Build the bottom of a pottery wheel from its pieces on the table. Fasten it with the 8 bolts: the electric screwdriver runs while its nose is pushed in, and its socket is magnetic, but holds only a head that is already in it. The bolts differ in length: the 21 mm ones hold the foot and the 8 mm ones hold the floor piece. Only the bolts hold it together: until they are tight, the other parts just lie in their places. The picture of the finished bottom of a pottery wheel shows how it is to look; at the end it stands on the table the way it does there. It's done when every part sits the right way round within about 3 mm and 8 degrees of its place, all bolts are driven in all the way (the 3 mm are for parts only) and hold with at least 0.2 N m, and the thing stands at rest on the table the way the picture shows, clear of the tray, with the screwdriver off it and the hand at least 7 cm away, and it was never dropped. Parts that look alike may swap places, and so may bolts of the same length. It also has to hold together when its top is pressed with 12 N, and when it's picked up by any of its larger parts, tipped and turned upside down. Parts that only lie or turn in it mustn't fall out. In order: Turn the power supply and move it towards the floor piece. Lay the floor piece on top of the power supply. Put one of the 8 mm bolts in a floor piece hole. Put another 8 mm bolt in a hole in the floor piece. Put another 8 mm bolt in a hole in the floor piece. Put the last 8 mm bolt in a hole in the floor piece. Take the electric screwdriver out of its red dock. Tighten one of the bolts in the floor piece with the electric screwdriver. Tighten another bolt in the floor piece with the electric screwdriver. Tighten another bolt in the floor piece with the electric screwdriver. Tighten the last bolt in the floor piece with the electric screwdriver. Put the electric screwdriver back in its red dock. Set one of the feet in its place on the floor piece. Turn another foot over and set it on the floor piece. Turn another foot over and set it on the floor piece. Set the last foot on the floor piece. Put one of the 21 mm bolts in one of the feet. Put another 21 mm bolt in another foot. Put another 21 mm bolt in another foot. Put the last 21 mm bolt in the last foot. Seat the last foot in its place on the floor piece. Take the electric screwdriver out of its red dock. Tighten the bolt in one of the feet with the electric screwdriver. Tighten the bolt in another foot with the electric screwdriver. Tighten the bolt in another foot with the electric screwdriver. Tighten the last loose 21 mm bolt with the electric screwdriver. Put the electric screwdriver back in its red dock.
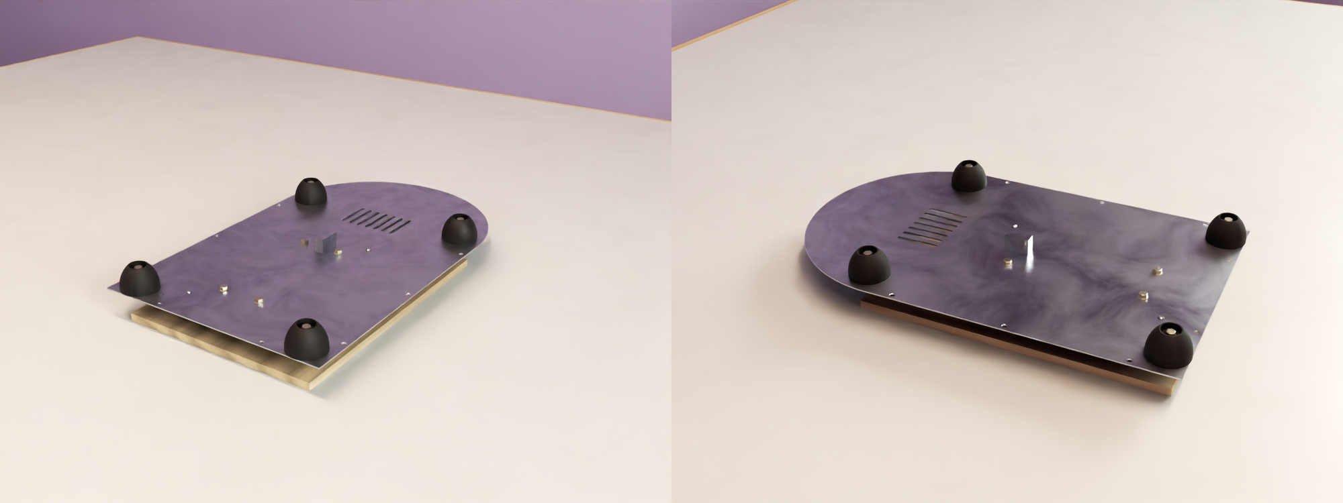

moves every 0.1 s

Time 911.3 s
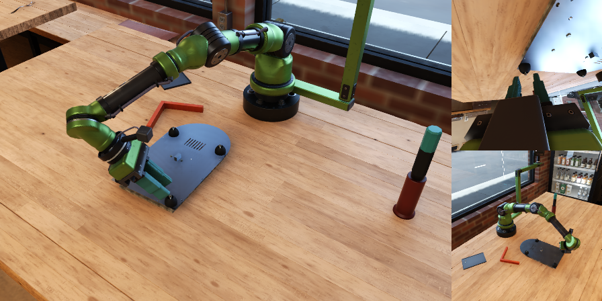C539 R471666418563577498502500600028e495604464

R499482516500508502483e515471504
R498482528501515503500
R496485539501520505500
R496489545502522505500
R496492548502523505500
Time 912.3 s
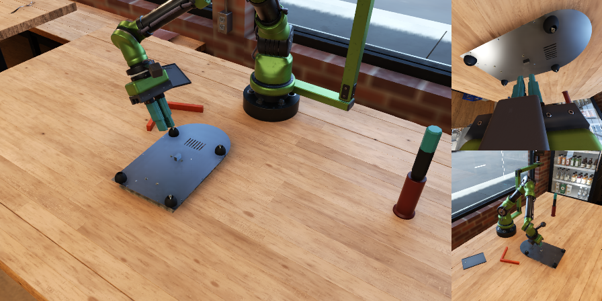C539 R468656462533587465572501570011e517570478

R494499549505524504500
R494500549505524503500e509492507
R495500548506524502500
R495501548506524502500
R494502549506524502500
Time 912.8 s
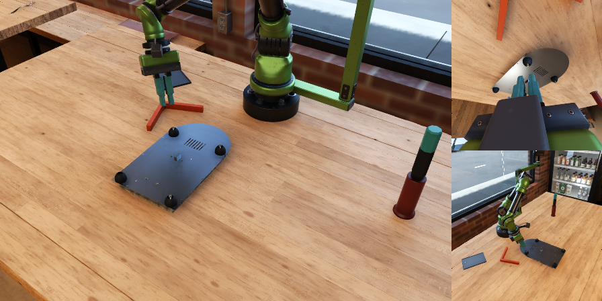C539 R465656488512592463595500531011e521565483

R494502549506524501500
R493502549506524501500
R493503549506524500500
R494504548506524500500
R494504548507524499500e479512494
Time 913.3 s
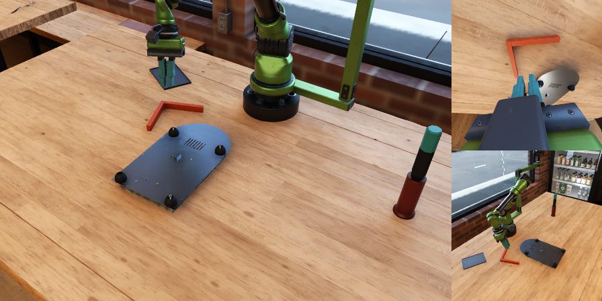C539 R462657514496596471599500487011e516566483

R494504548506525499500
R494505548506525498500
R495505548506524498500
R495505548506524498500
R496505548505524497500
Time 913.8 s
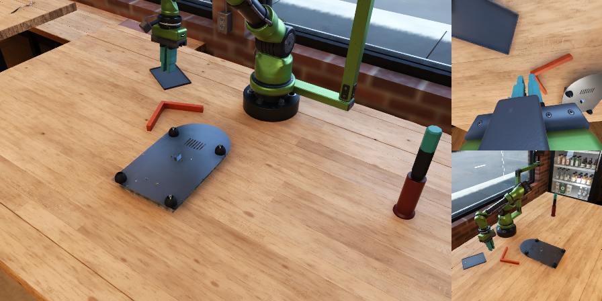C539 R459659537490598483586500448011e501573484

R496507548505524496500
R497508548505525496500
R497509549505525496500
R498510549504524496500e463526521
R499511548503524495500
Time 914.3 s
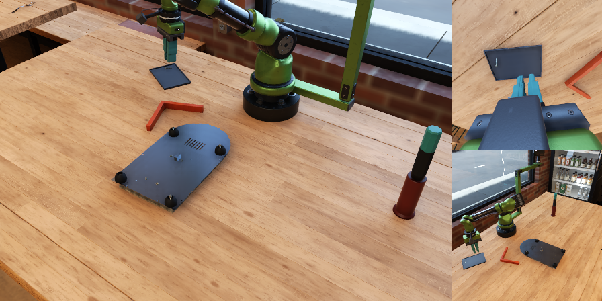C539 R458664565494600495551499414011e481584494

R499512546503524495500
R499515543503522495500
R499518537502519496500
R499519524501512498500
R500517511501505499500
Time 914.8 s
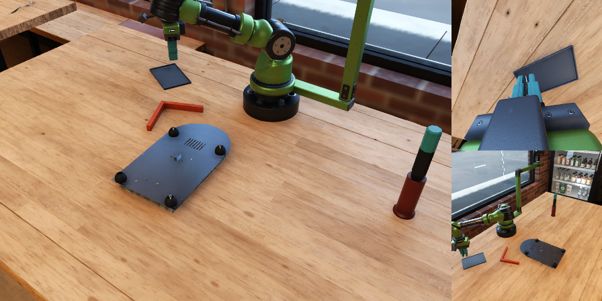C539 R458673583500600499520499402011e468597508

R500510503501501500500
hold
hold
hold
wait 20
R499501500
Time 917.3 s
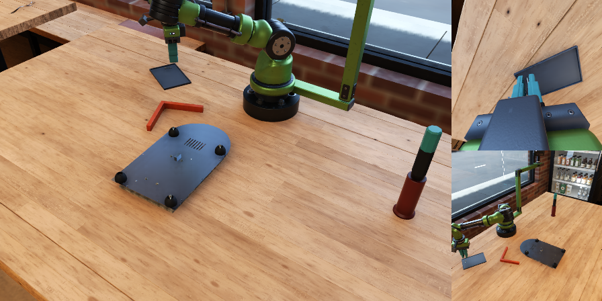C539 R458674584500600500520500402011e467599509

R493505499
R488509497500501500500
R490511497
R493510498
R497508499
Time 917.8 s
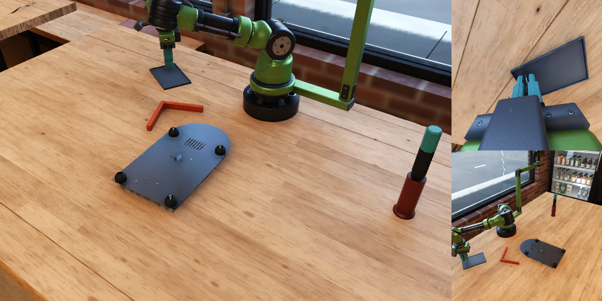C539 R453679583500600500519500402011e466603508

R499507500
R500505501
R500504501
R500503500
R500503500
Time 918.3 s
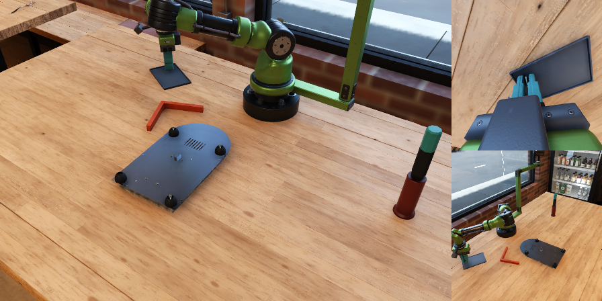C539 R453681583500600500519500402011e465604508

hold
R500501500
R500500500500500500489
hold
hold
hold
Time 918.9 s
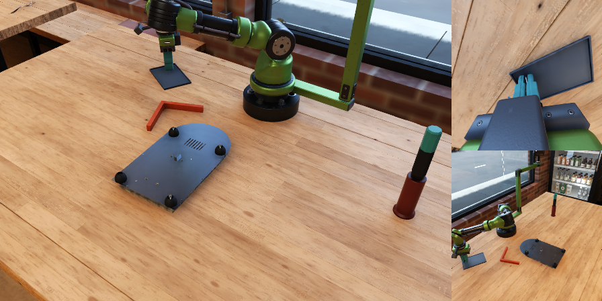C539 R453682583500600500519500402006e465605508

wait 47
R500498499
R500489497500498500500
R501480491500495500500e507488490
R502474478500488500500
R504473466500481500500
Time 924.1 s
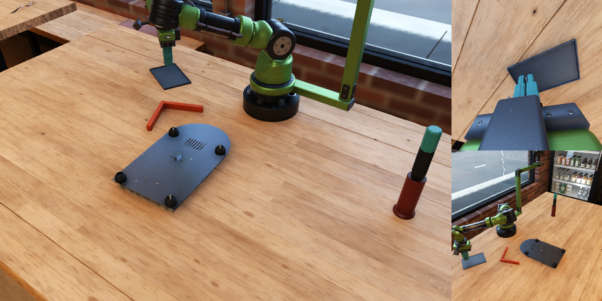C539 R454675578500600500528500404006e468599504

R504476458500477500500
R504480455500476499500
R504483454499475499500
R505485454499475499500
R505488454500475500500
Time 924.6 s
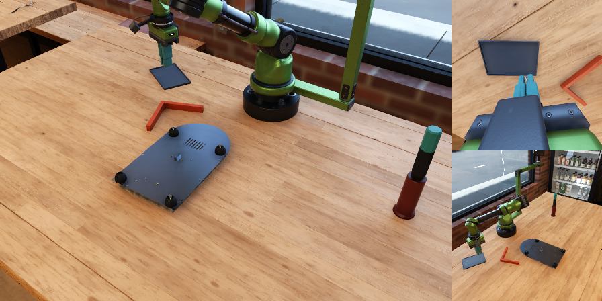C539 R456664555500600500566500425006e485586486

R505490453500475500500e539487471
R505491452500475499500
R505493451499475499500
R505496451499475500500
R505498452499475500500
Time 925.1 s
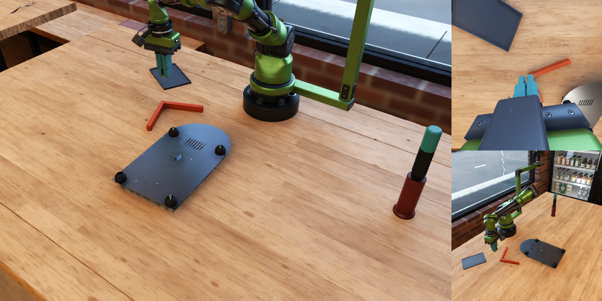C539 R458660532500600500591500458006e507579473

R505498452500475500500
R505499451500476500500
R505500451500476500500
R504501451499475500500e529500493
R504502452499475499500
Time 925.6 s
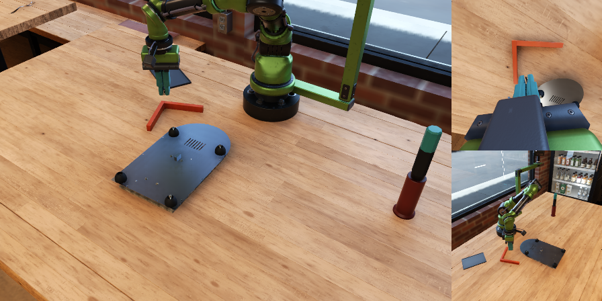C539 R461659503500600500600500507006e525578467

R505502452500475499500
R505503452500475500500
R505504451499475500500
R505506451499476500500
R505507451500476500500
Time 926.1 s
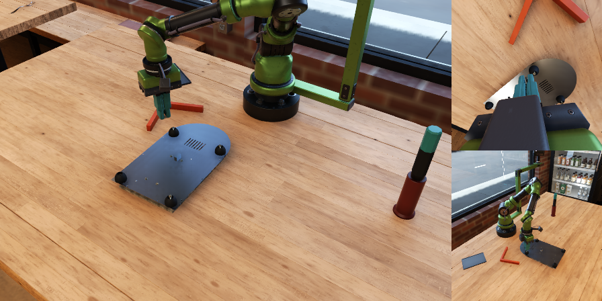C539 R463661478500600500586499551006e535578466

R505509452500475500500
R505510453499475500500
R504510454499476500500e503509493
R504510457499478501500
R503511465499482500500
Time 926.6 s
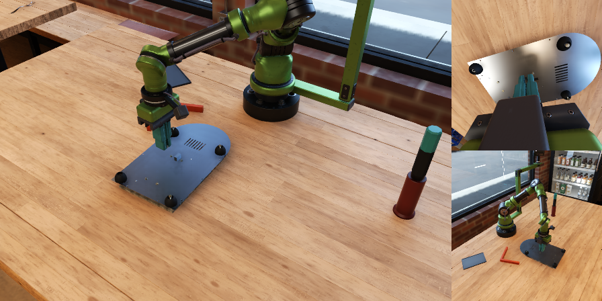C539 R466667453500600500556500583006e538582463

R502511475500486500500
R501510485500492500500
R501510492499496500500
R500510497500498500500
R500510499500499500500
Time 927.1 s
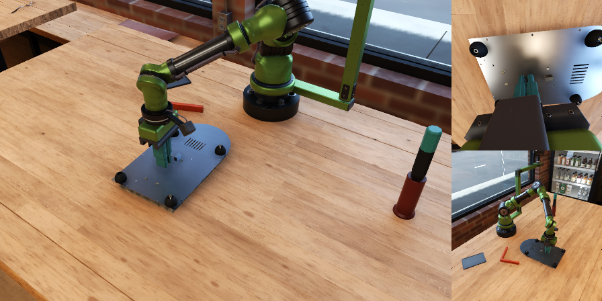C539 R466672445500600500543500590006e536585460

R500511499
R500510500
R500506500
R500502500500500500516
hold
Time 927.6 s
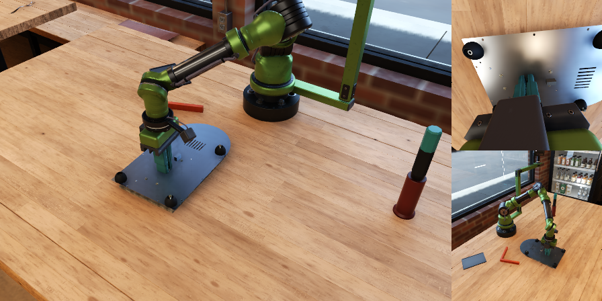C539 R466676445500600500543500591006e536587459

hold
hold
hold
hold
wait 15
R500500500500500501500
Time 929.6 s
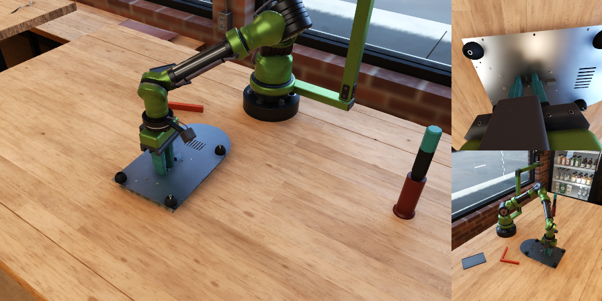C539 R466676445500600500542500591022e536587459

R500498500502501505500
R500497500505501509500
R500497500507502514500
R499498500509502518500
R500498500510502520500e543530492
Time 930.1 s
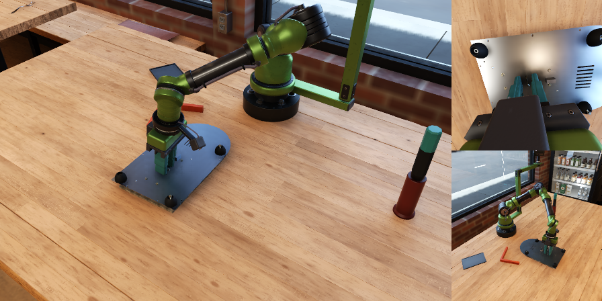C539 R466675445481598510545500589022e548592457

R500497500511503520500
R500497500511503521500
R500498499510502520500
R500498501510502519500e522518503
R501499501510503517500e508492506
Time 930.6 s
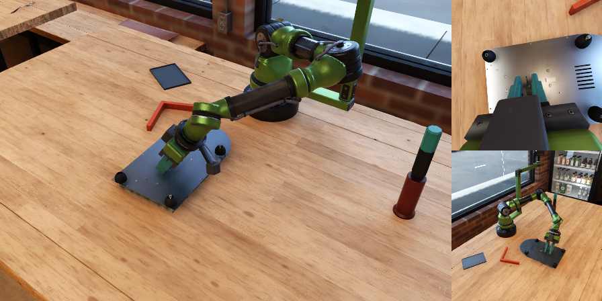C539 R466673445449581529549500587022e566609455

R501500499507502513500e501486505
R500501498504501508500e500493502
R500501499502500504500
R500501500501500501478
hold
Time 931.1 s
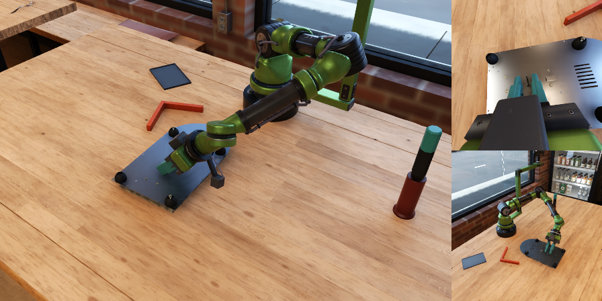C539 R466674444439571536550500587022e567606457

hold
hold
hold
hold
hold
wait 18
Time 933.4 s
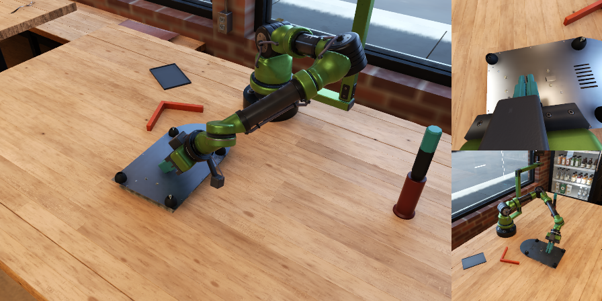C539 R466674445439571536550500587006e567606457

R499495500499500499500e495489502
R497485499498500496500e488473506
R493479498495500491500e474456509
R489481496491500484500e457447514
R485487496488501480500
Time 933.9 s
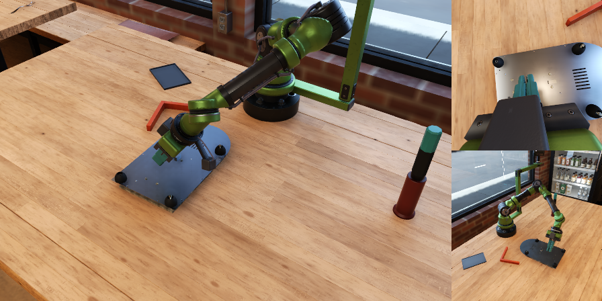C539 R463666444452583528550499586006e556590460

R484491495487501478500
R484494495487500478500
R484495495486500478500
R484496495486500478500
R483496495487500478500
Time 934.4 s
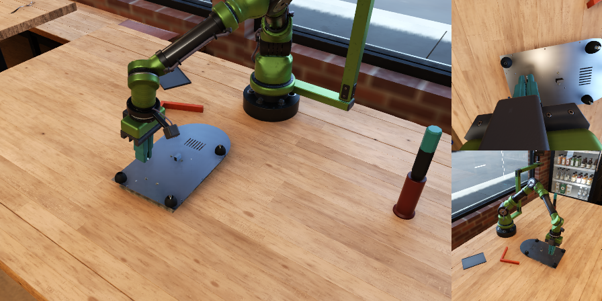C539 R454663441490599506551500586006e527576468

R483496495487500478500
R483497496486500478500
R483498496486500478500
R483498495487500477500
R484499495487501478500
